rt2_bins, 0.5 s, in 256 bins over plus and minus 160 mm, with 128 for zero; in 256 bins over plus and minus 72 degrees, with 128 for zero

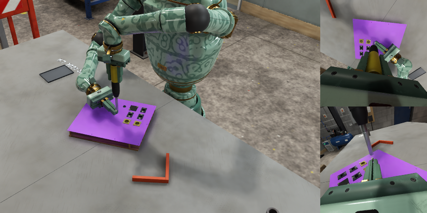R 493 59 84, 0 98 -20, 100 0 0, 2. L 494 77 261, -1 0 -100, 39 -92 -1, 30. Base. Camera 1139 922 972, -57 -53 -63, -71 71 4

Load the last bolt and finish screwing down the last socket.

0 128 128 128 128 128 128 255 126 122 123 128 128 128 209 128 128 128
